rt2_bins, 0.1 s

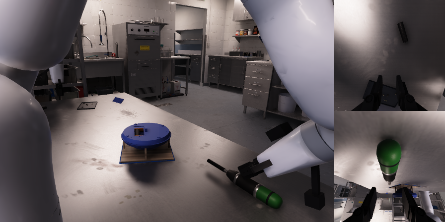R 510 -362 77, 0 69 -72, -100 0 -1, 52. L 231 675 103, -1 0 -100, 0 100 0, 28. Camera 101 -587 343, 54 79 -30, 83 -56 1

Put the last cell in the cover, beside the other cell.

0 128 128 128 128 128 128 106 115 137 124 126 128 145 175
